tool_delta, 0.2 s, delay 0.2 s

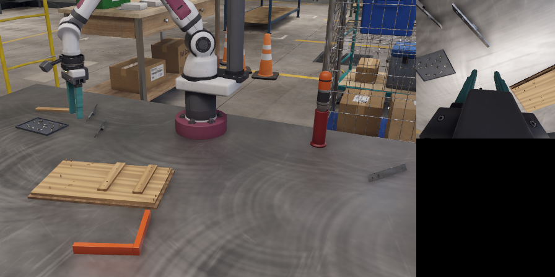R -402 457 1215, -6 100 -1, 65 3 -76, 40. Camera 1318, 0 41 91, 100 1 0

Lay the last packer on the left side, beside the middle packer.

R515404502504498532500
